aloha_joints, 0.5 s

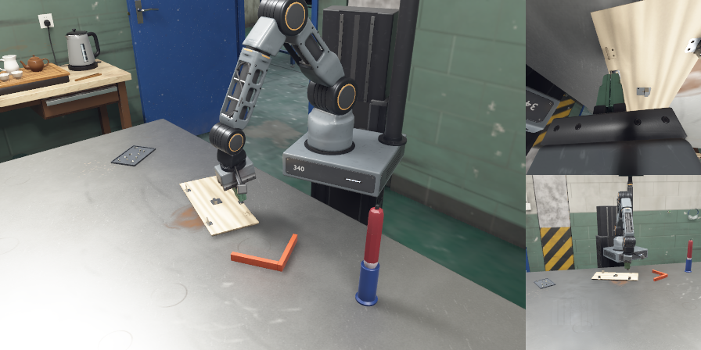R joints 22 32 120 -4 39 108, 376 -139 826, -21 3 -98, 78 -59 -19, 0. Torso joints 480. Base. Camera 1324 462 1477, -77 -43 -47, -48 88 -2
[0.389, 0.558, 2.101, -0.074, 0.689, 1.888, 0.00, 0.480, 0.000, 0.000, 0.000]

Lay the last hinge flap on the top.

[0.353, 0.593, 2.110, -0.066, 0.646, 1.918, 0.00, 0.480, 0.000, 0.000, 0.000]
